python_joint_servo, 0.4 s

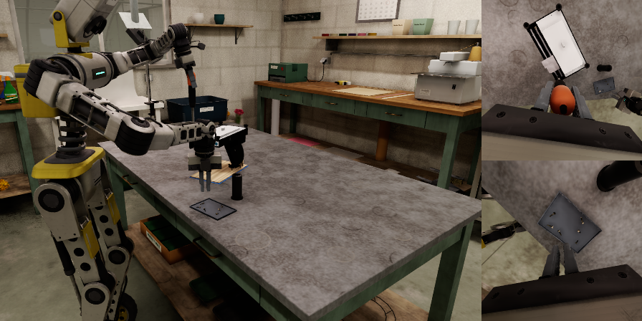R joints 62 21 -82 83 64 -84 142, 454 -68 855, -1 1 -100, 99 15 -1, 10. L joints 111 67 -85 123 96 -102 75, 382 279 1167, 24 8 -97, 33 -95 0, 34. Torso joints 482. Base. Camera 567 -1196 1336, 1 95 -32, 100 -1 0
right.servo_j([1.078, 0.368, -1.436, 1.442, 1.125, -1.462, 2.481])
right.gripper.move(0.010)
left.servo_j([1.930, 1.170, -1.476, 2.146, 1.673, -1.784, 1.304])
left.gripper.move(0.034)
torso.move(0.482)
base.move(0.000, 0.000, 0.000)

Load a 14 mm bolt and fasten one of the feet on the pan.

right.servo_j([1.079, 0.365, -1.438, 1.440, 1.123, -1.467, 2.486])
left.servo_j([1.906, 1.195, -1.486, 2.161, 1.647, -1.765, 1.291])
left.gripper.move(0.024)
